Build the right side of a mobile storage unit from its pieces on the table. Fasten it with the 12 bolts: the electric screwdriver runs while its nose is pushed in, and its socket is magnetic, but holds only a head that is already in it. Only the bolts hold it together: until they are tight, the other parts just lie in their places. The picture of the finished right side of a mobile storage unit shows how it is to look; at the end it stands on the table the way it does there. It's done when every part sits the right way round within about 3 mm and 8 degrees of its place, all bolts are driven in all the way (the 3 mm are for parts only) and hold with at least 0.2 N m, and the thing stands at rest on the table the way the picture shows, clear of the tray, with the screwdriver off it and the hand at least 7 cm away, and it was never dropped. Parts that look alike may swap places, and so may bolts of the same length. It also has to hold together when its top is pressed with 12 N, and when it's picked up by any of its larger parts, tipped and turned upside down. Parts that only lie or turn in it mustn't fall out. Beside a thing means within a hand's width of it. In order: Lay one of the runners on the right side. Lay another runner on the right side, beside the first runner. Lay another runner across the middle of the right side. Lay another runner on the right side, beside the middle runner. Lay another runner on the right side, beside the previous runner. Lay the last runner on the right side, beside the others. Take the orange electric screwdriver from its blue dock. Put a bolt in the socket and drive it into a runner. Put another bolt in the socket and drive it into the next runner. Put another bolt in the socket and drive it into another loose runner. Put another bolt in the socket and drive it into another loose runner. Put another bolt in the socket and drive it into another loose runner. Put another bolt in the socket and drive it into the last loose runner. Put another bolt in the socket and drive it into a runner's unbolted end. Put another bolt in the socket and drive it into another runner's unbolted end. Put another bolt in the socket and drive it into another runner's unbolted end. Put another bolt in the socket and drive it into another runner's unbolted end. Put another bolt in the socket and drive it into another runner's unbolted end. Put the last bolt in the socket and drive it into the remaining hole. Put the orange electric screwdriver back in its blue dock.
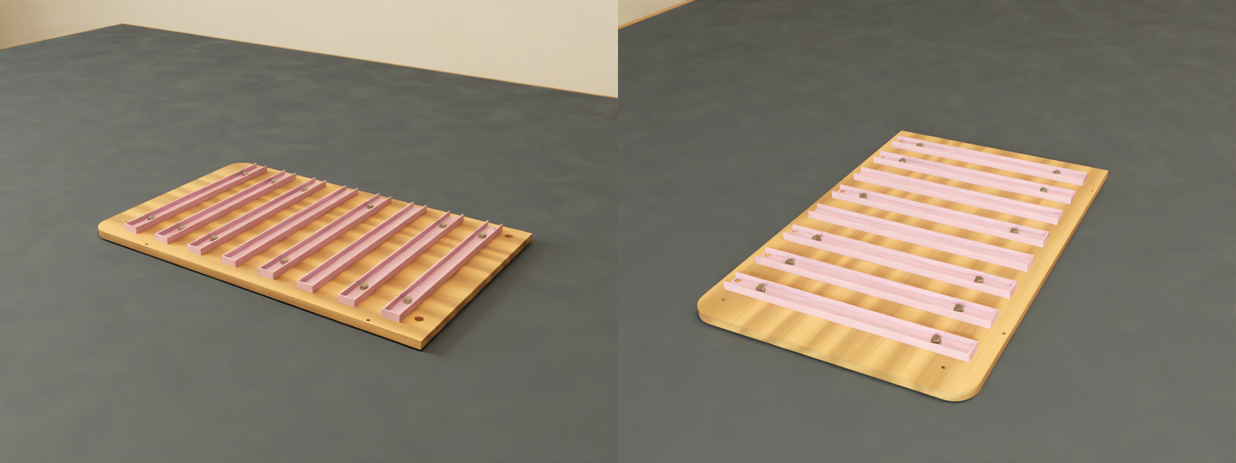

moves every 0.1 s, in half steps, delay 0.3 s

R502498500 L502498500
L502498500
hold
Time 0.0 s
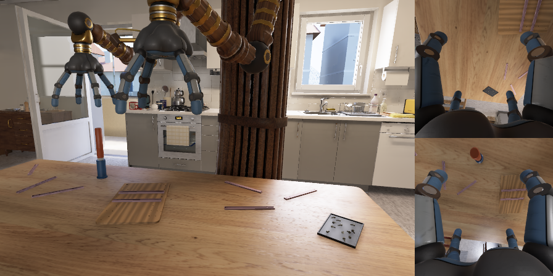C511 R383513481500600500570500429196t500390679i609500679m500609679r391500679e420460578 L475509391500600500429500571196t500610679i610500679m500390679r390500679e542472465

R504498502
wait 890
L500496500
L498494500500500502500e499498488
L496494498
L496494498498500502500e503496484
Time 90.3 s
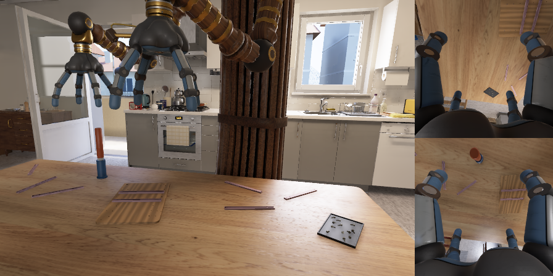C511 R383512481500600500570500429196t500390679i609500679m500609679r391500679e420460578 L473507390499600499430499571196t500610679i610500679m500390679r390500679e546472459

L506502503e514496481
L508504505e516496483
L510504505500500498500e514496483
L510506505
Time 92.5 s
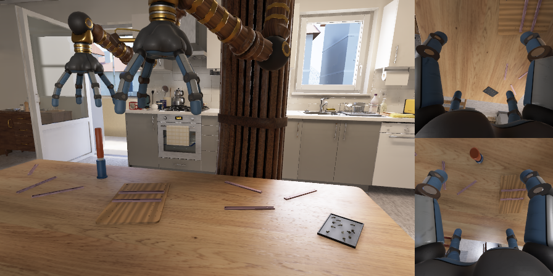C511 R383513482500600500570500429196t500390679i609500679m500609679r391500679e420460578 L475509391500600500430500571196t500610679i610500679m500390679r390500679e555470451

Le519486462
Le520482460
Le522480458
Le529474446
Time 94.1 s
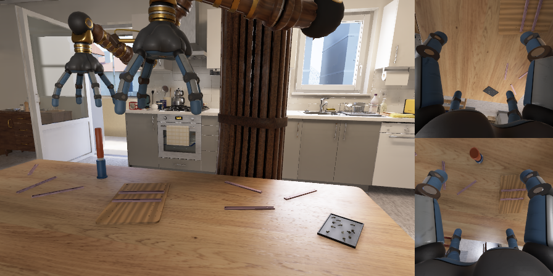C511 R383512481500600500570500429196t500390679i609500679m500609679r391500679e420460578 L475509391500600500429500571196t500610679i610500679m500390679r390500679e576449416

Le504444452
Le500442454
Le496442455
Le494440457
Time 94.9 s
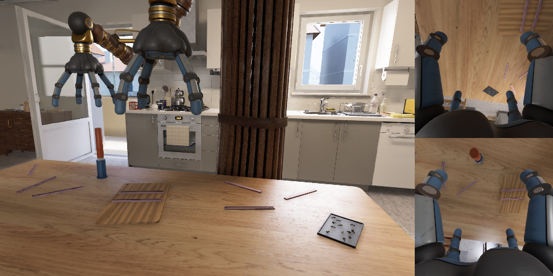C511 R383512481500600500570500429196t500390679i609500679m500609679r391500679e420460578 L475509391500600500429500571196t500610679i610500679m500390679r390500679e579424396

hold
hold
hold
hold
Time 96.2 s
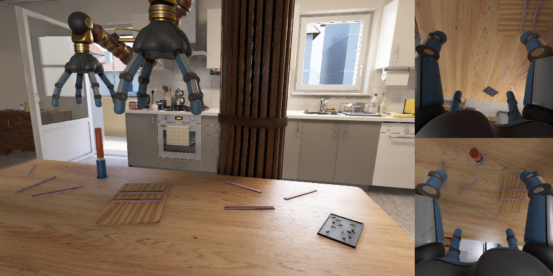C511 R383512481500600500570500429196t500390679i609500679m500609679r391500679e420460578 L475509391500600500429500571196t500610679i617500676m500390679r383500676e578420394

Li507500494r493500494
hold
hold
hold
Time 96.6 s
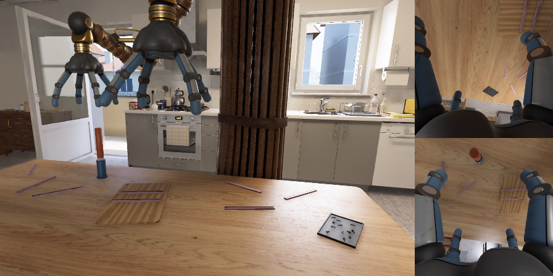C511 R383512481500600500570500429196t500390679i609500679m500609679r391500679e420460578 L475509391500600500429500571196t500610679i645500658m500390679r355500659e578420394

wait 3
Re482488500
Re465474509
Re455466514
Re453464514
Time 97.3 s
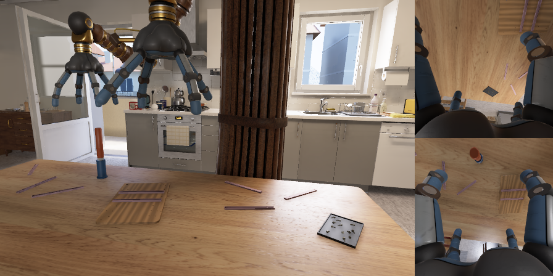C511 R383512481500600500570500429196t500390679i609500679m500609679r391500679e419459578 L475509391500600500429500571196t500610679i646500658m500390679r354500658e578420394

R500498502e453462512
Re453458510
Re453456508
Re453456506
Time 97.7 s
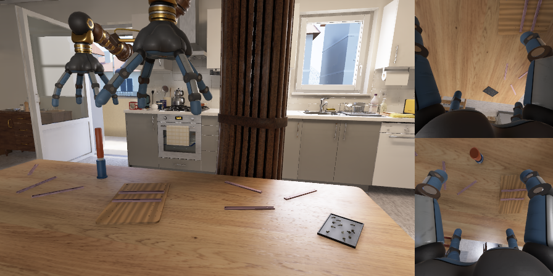C511 R383513481499600500570501429196t500390679i609500679m500609679r391500679e410452582 L475509391500600500429500571196t500610679i646500658m500390679r354500658e578420394

Re455454504
Re456452502
Re458450498
Re458448496
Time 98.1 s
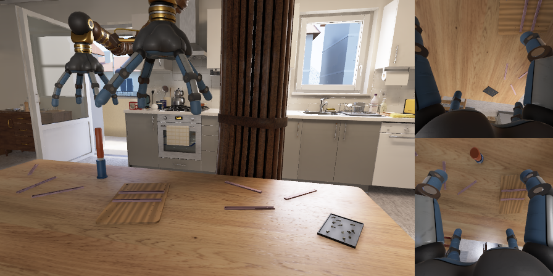C511 R383513481499600500570501429196t500390679i609500679m500609679r391500679e400442585 L475509391500600500429500571196t500610679i646500658m500390679r354500658e578420394

Re460446495
R502498502e463446491
Re463444489
Re465446487
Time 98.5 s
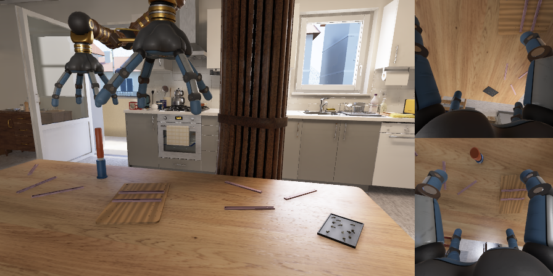C511 R383513481499600500570500429196t500390679i609500679m500609679r391500679e391431585 L475509391500600500429500571196t500610679i646500658m500390679r354500658e578420394

Re477462488
hold
hold
hold
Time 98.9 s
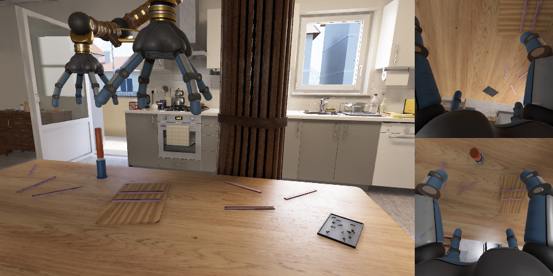C511 R383513481500600500570500429196t500390679i609500679m500609679r391500679e384420584 L475509391500600500429500571196t500610679i646500658m500390679r354500658e578420394

hold
hold
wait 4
Ri503500499r497500499
Ri512500495r488500495
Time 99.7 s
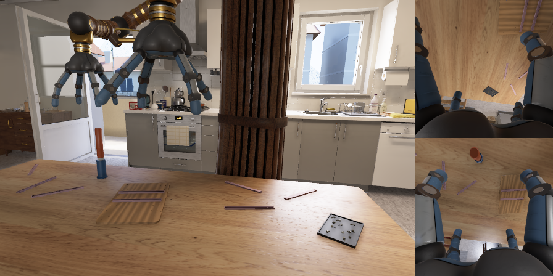C511 R383513481500600500570500429196t500390679i609500679m500609679r391500679e384420584 L475509391500600500429500571196t500610679i646500658m500390679r354500658e578420394

Ri521500490r479500490
Ri528500484r472500484
hold
Ri515500489r485500489
Ri509500492r491500492
Ri506500495r494500495
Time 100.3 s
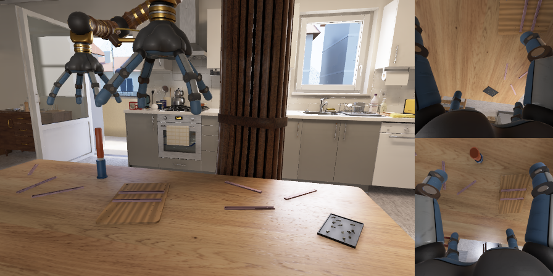C511 R383513481500600500570500429196t500390679i633500667m500609679r367500667e384420584 L475509391500600500429500571196t500610679i646500658m500390679r354500658e578420394

hold
hold
hold
hold
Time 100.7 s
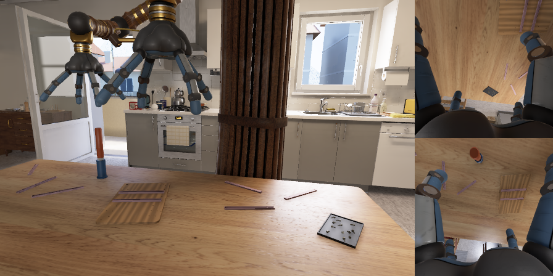C511 R383513481500600500570500429196t500390679i646500657m500609679r354500657e384420584 L475509391500600500429500571196t500610679i646500658m500390679r354500658e578420394

B500499501
B497496508
B492489521
B487481534
B483474546
B480468556
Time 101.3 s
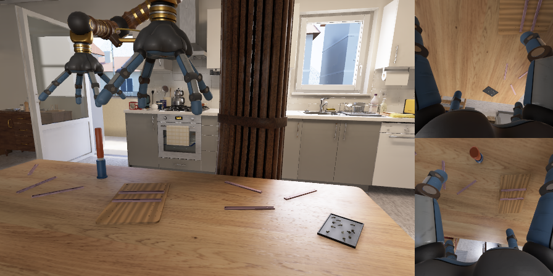C511 R385513478500600500573500431196t500390679i646500657m500609679r354500657e382420582 L479510391500600501427500569196t500610679i646500658m500390679r354500658e583420398

B478464564
B476461569
B475460572
B476460572
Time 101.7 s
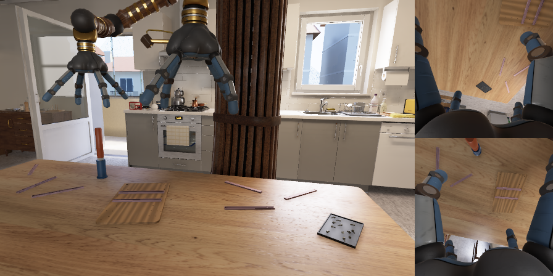C511 R395512470500600500583500444196t500390679i646500657m500609679r354500657e375420571 L503509400500600500417500556196t500610679i646500658m500390679r354500658e603420423

B477462569
B479465563
B481470554
B484476544
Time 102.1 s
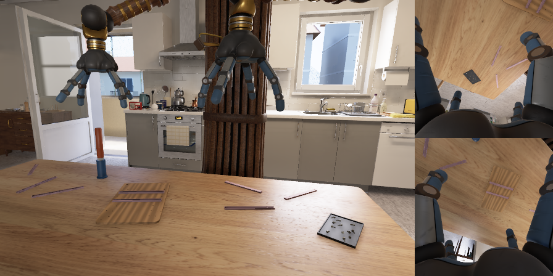C511 R408512461500600500592500461196t500390679i646500657m500609679r354500657e369420554 L527509413500600500408500538196t500610679i646500658m500390679r354500658e623420460

B489483532
B494490519
hold
hold
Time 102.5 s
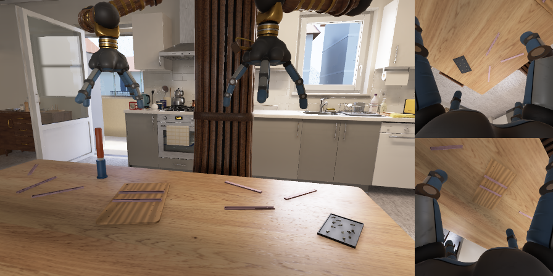C511 R419512456500600500597500476196t500390679i646500657m500609679r354500657e366420543 L544509428500600500403500524196t500610679i646500658m500390679r354500658e632420485

hold
hold
hold
hold
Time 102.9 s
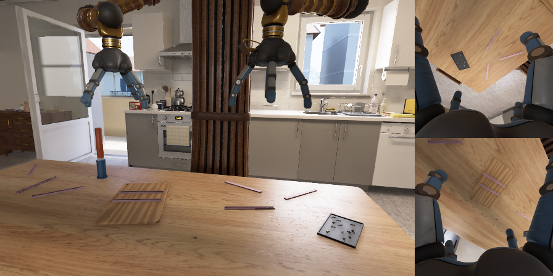C511 R421513455500600500598500478196t500390679i646500657m500609679r354500657e366420542 L547509429500600501402500522196t500610679i646500658m500390679r354500658e632420487

hold
hold
hold
hold
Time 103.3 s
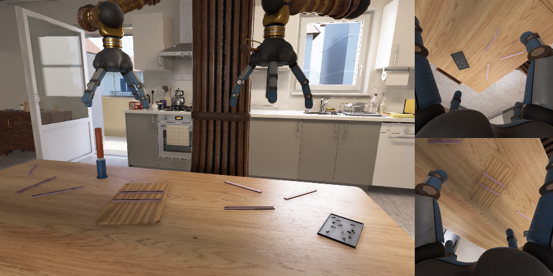C511 R421512456500600500598500478196t500390679i646500657m500609679r354500657e366420542 L547509429500600500402500521196t500610679i646500658m500390679r354500658e632420487

hold
hold
hold
hold
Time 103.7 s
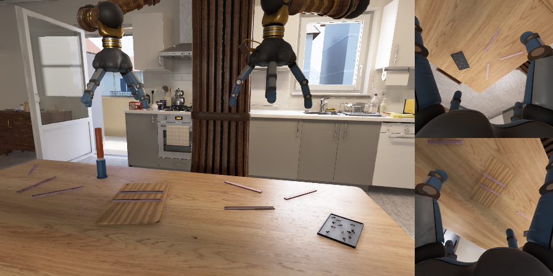C511 R421513455500600500598500478196t500390679i646500657m500609679r354500657e366420542 L547509429500600501402500522196t500610679i646500658m500390679r354500658e632420487

R500504502 L500504502
R500514502e505516494 L500514502e494516495
R500524502 L500524502
R500530502e503534494 L502530502e496534496
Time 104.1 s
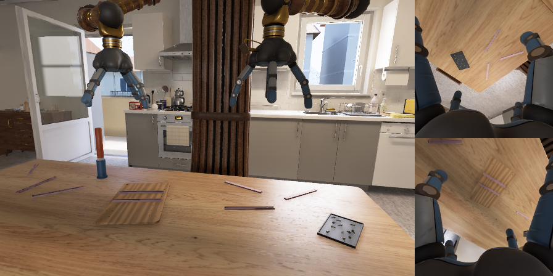C511 R421513455500600500598500478196t500390679i646500657m500609679r354500657e366420542 L547509429500600500402500522196t500610679i646500658m500390679r354500658e632421487

R500538502e501544494 L502538502e497544494
R502548504e499556494 L500548504e499556494
R500552502e499558492 L500552502e499560492
R500558502e497564492 L502560502e499566492
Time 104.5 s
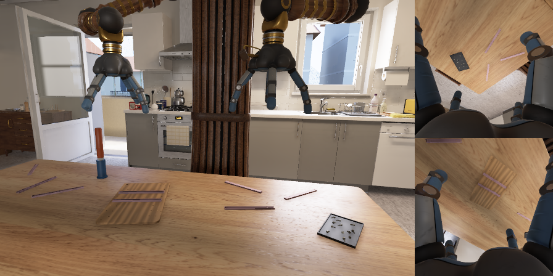C511 R421521455500600500598500478196t500390679i646500657m500609679r354500657e367427542 L547517429500600501402500522196t500610679i646500658m500390679r354500658e632428488

R502564504e495572490 L500564504e501572488
R502568504e493578489 L500568504e503576486
R500570502e487582487 L500570502e506582482
R500570502e483586484 L502570502e510588479
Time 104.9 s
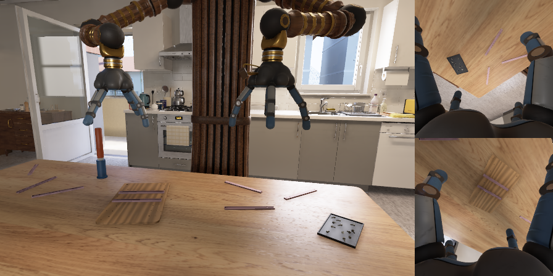C511 R421534455500600500598500478196t500390679i646500657m500609679r354500657e368440543 L547531429500600501402500521196t500610679i646500658m500390679r354500658e631441489

R502570502e477590484 L500570502e514590475
R500568502e472592481 L500568502e517592471
R500566502e468594479 L500566504e521594468
R502560502e464592477 L500560502e525592464
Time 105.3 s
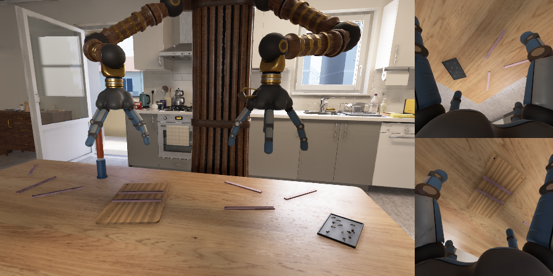C511 R421548456500600500598500478196t500390679i646500657m500609679r354500657e371454544 L547545429500600501402500522196t500610679i646500658m500390679r354500658e629455491

R500554502e458590474 L500554502e528590460
R500548502e454586474 L500548502e530586458
R500542502e454580474 L500542502e532582457
R502534500e452572472 L500534502e532574455
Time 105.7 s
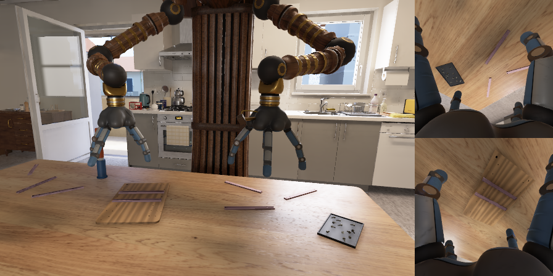C511 R421564456500600500598500478196t500390679i646500657m500609679r354500657e372467545 L547561429500600500402500522196t500610679i646500658m500390679r354500658e628467492

R502524500e454562472 L502524502e532562457
R500514502e456552474 L502514502e530552458
Re460538476 L500504502e526540460
R502500502e466528477 Le521528464
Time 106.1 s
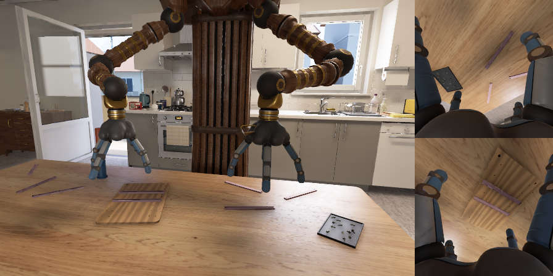C511 R421572455500600500598500478196t500390679i646500657m500609679r354500657e372476544 L547568429500600500402500522196t500610679i646500658m500390679r354500658e628476492

Re474520480 Le515520469
Re481514484 Le510514477
hold
hold
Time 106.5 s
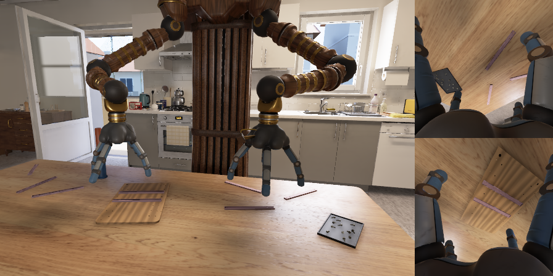C511 R421573455500600500598500478196t500390679i646500657m500609679r354500657e368480543 L547570429500600500402500521196t500610679i646500658m500390679r354500658e631480489

hold
hold
hold
hold
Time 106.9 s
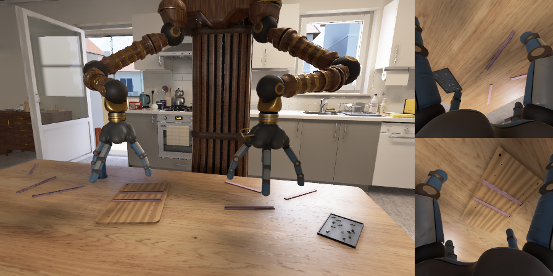C511 R421573455500600500598500478196t500390679i646500657m500609679r354500657e367480542 L547570429500600500402500522196t500610679i646500658m500390679r354500658e632481487

hold
hold
hold
hold
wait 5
